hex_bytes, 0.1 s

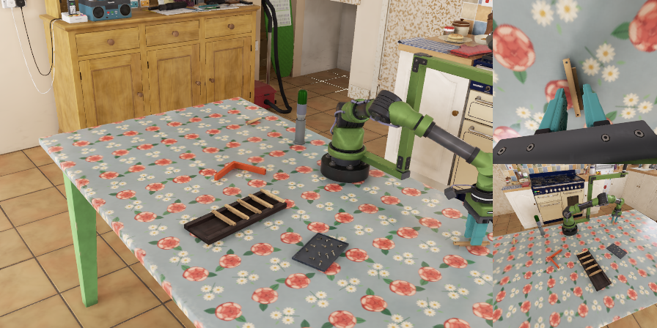R 641 788 1197, 0 100 0, -6 0 100, 27. Camera 814, 1 43 90, 100 -2 0

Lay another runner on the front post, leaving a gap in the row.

800800800800800800B5F
